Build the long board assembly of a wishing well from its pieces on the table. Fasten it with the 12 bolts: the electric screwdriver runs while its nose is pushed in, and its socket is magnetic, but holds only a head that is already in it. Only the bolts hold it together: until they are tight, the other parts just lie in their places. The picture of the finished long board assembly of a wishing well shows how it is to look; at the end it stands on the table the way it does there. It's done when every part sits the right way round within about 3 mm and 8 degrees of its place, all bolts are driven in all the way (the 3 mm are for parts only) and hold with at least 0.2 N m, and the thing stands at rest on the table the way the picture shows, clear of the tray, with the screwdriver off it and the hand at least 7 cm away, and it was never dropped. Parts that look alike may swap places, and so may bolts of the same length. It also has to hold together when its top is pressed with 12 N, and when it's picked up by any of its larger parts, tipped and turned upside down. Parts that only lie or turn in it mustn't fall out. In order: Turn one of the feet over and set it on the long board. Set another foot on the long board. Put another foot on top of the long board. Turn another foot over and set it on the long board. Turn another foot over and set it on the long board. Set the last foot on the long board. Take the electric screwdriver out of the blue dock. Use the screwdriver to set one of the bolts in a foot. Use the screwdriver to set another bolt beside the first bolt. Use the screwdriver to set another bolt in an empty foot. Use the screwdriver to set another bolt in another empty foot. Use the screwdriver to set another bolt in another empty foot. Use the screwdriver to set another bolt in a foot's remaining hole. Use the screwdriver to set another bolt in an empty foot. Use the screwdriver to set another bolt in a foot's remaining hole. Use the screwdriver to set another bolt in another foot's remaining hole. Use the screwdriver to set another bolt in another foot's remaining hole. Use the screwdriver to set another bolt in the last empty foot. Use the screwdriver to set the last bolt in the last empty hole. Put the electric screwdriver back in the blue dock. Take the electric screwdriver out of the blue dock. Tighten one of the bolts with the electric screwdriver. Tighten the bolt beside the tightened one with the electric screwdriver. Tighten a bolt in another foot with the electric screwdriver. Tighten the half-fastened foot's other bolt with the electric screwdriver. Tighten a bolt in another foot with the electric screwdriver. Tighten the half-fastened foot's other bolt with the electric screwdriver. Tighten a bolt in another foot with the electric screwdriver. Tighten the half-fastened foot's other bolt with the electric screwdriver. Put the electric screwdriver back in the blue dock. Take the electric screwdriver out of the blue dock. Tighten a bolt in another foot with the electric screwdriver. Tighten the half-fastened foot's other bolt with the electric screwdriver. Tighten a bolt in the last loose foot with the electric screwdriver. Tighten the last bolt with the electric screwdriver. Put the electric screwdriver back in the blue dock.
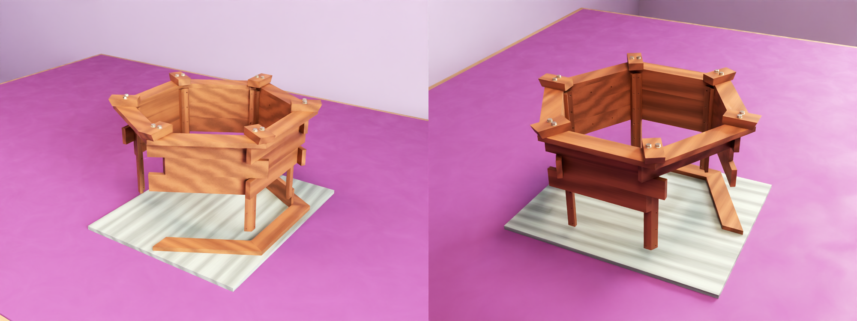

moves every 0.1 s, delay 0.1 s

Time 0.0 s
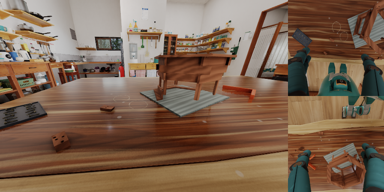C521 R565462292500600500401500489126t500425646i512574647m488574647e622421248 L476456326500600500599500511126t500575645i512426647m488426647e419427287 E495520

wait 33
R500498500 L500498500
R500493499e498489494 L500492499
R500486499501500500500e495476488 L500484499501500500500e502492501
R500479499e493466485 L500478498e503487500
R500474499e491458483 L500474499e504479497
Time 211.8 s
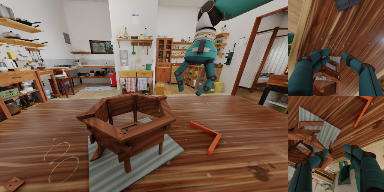C521 R539522325477594475590511457038t500472646i512526647m488527647e597451281 L407507300500600500450500586029t500524646i512477647m488477646e374447233 E495520

R541514475504478517500
R542516473507479517500
R540518473509480516500
R541519472511481514500
R541519472513482511500e530500461
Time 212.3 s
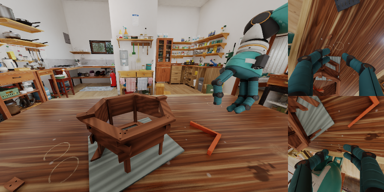C521 R561530311460587471591541498038t500472646i512526647m488527647e620459265 L407507300500600500450500586029t500524646i512477647m488477646e374447233 E495520

R541520472515483508500
R542521472516483506500
R543520472517483503500
R543519471517483500500
R541518471516482496500
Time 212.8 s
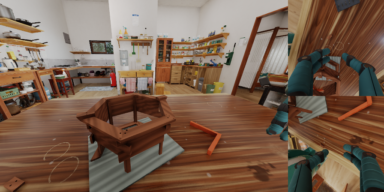C521 R584541296455587482578548539038t500472646i512526647m488527647e634458243 L407507300500600500450500586029t500524646i512477647m488477646e374447233 E495520

R540519471516481493500
R539519471515480491500
R539519472513479489500
R537517475510479487500
R535516477508479485500
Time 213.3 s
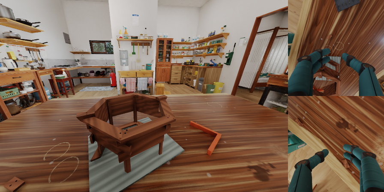C521 R606551281471596495561523576038t500472646i512526647m488527647e638452225 L407507300500600500450500586029t500524646i512477647m488477646e374447233 E495520

R529515480506480486500
R525516482504482487500
R518517486502485489500
R511517492501489492500
R506516496501494495500
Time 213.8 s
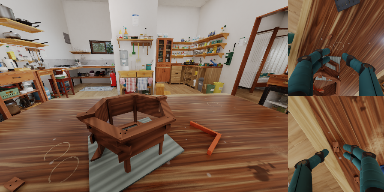C521 R622560271496600499534502594038t500472646i512526647m488527647e638449220 L407507300500600500450500586029t500524646i512477647m488477646e374447233 E495520

R503514498
R501508499
R500503500500500500500
hold
hold
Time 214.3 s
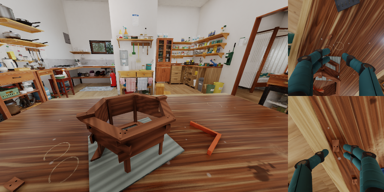C521 R624566270500600500528500596038t500472646i512526647m488527647e639451222 L407507300500600500450500586029t500524646i512477647m488477646e374447233 E495520

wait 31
R500501500t500503500i500497500m500496500
R500506500t500504499i500496499m500497500
R500511499t500509498i500492498m500494499
R500515500t500513496i500489497m500491498
R499516501t500499500i500501500m500499500
R499514500t500495502m500502501
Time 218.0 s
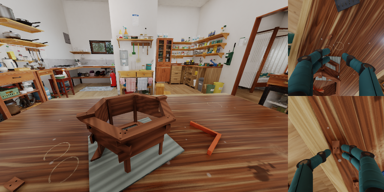C521 R624570270500600500529500596023t500480644i512519645m488521646e639454225 L407507300500600500450500586029t500524646i512477647m488477646e374447233 E495520

R500512499
R500509500i500503501
R500507500t500499500
hold
hold
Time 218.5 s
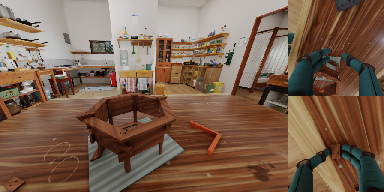C521 R623576270500600500529500596031t500476646i512523646m488523647e639457228 L407507300500600500450500586029t500524646i512477647m488477646e374447233 E495520

Rt500505500i500495500m500495500
hold
hold
Rt500506500i500495500m500495500
Ri500495500m500495500
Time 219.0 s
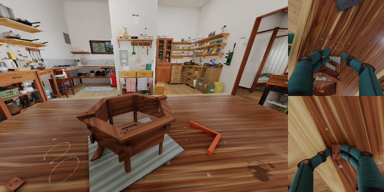C521 R623576270500600500529500596024t500478646i512519647m488519647e639457228 L407507300500600500450500586029t500524646i512477647m488477646e374447233 E495520

Rt500506500i500495500m500495500
Rt500507499i500495500m500494500
Rt500502499i500495500m500497500
Rt500506498i500497499m500497499
Rt500511496i500495497m500494497
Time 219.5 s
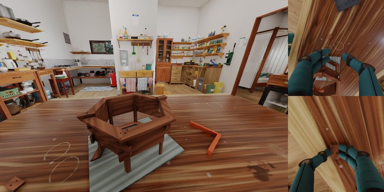C521 R623576269500600500529500596019t500478646i512514647m488514647e639457228 L407507300500600500450500586029t500524646i512477647m488477646e374447233 E495520

Rt500517494i500492496m500491496
hold
Rm500492497
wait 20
R500496502500502500500t500512496i500494498m500494498
R498485503500505500500t500511496i500496498m500495498
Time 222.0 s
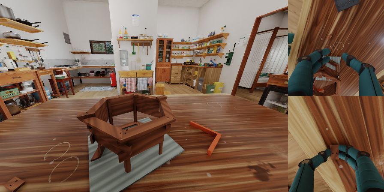C521 R623576269500600499529501596017t500480646i512513646m488514646e639457228 L407507300500600500450500586029t500524646i512477647m488477646e374447233 E495520

R493475503500511500500t500509497m500495498
R485471505501519500500t500508498i500496499m500495498
R477473508500525500500t500506498
R470476512500528500500m500495498
R466479513500529500500
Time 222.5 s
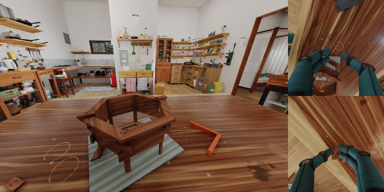C521 R617564272500600500553500585017t500481646i512515647m488515647e639452224 L407507300500600500450500586029t500524646i512477647m488477646e374447233 E495520

R464480513500529500500t500505498
R464480513499529501500i500496499m500496499
R465481513499529501500
R465481514500529500500e496503520
R466482513500529500500
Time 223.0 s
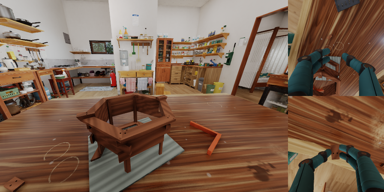C521 R598553279499600500589501545018t500480645i512515647m488515647e638454230 L407507300500600500450500586029t500524646i512477647m488477646e374447233 E495520

R466481514500529500500t500505499
R466482512499528500500
R464480514500529500500
R465482513500529501500
R465483513500529501500
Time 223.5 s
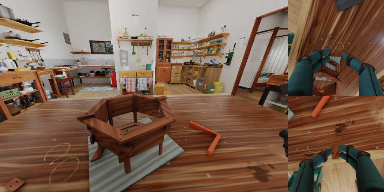C521 R579543286500600500600500492018t500480646i512515647m488515647e634457243 L407508300500600500450500586029t500524646i512477647m488477646e374448233 E495520

R464482513499529500500e484500530
R464481513499529500500
R465481513500529500500
R465482513500529501500
R465481513500529501500
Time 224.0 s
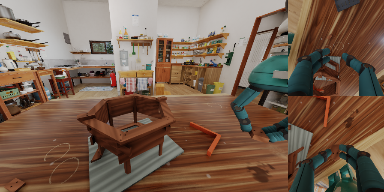C521 R559533292499600500581501442018t500480646i512515647m488515647e624458258 L407508300500600500450500586029t500524646i512477647m488477646e374448233 E495520

R465482513500529500500
R464484513500529500500e473494528
R463486513500529500500
R463489512500529500500
R461488513501529501500
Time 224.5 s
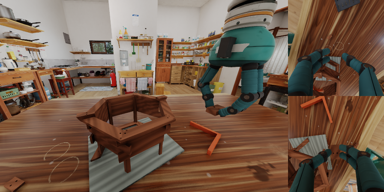C521 R540523299499600500539500408018t500480646i512515647m488515647e610455273 L407508300500600500450500586029t500524646i512477647m488477646e374448233 E495520

R461494513501529501500
R462496515500529500500
R463498515500528500500
R464500514500527500500
R467502513501525500500e466498512
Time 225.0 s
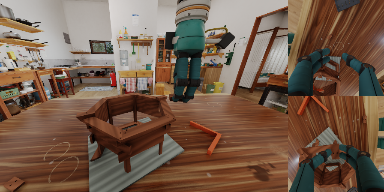C521 R519519306499600501486501401018t500480646i512515647m488515647e591454284 L407507300500600500450500586029t500524646i512477647m488477646e374447233 E495520

R473506511501521501500i500496498
R480512508501518501500
R488516506500512500500
R494517503500506500500
R498512501
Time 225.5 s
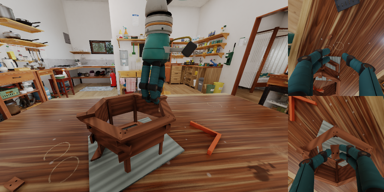C521 R506524312499600502451501413018t500480646i512515646m488515647e577456289 L407507300500600500450500586029t500524646i512477647m488477646e374447233 E495520

hold
R500501500
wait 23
Ri500497499
hold
hold
hold
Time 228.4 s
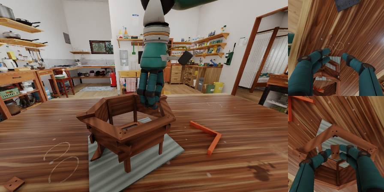C521 R505527312499600502450501413018t500480646i512515646m488515647e576457289 L407507300500600500450500586029t500524646i512477647m488477646e374447233 E495520

hold
R502500499
R508501495t500504498
R513502492500500501500t500504499
R517503489
R519503489
R518504490500500501500
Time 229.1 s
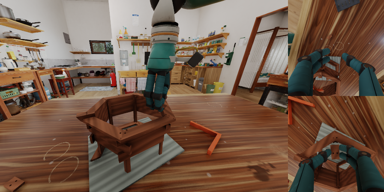C521 R510528309498600502450501413018t500480646i512515646m488515647e582457288 L407507300500600500450500586029t500524646i512477647m488477646e374447233 E495520

R514505492
R508507495
R504507498
R502505500
R501503500
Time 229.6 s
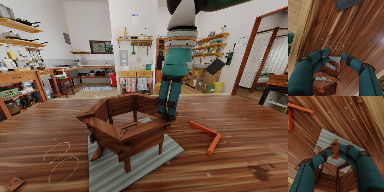C521 R516531305497600502450501413018t500480646i512515646m488515647e589458286 L407507300500600500450500586029t500524646i512477647m488477646e374447233 E495520

R500503500i500498500
hold
R499501501
Rt500502499i500498499m500498499
Rt500501500i500499500m500499500
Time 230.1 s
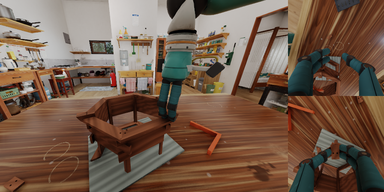C521 R516532306497600502450501413018t500480646i512516647m488515647e589459286 L407507300500600500450500586029t500524646i512477647m488477646e374447233 E495520

Rt500498500i500501500m500501500
Rt500497500i500503500m500503500
Rt500496500i500504500m500504500
Rt500495500i500506500m500507500
Rt500497500
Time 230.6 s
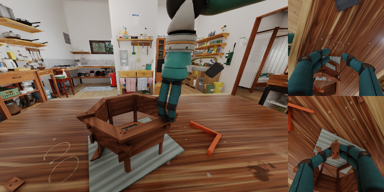C521 R516532306497600502450501413023t500478646i512518647m488518647e589459286 L407507300500600500450500586029t500524646i512477647m488477646e374447233 E495520

Rt500500499i500504500
hold
hold
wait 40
R500498500
R500490499
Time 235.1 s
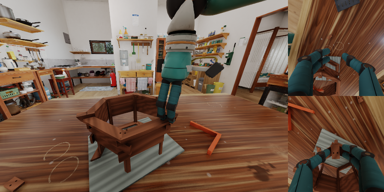C521 R516532306497600502450501413030t500476645i512523647m488523647e589459286 L407507300500600500450500586029t500524646i512477647m488477646e374447233 E495520

R500482499
R501480499
R500482500
R500490500
hold
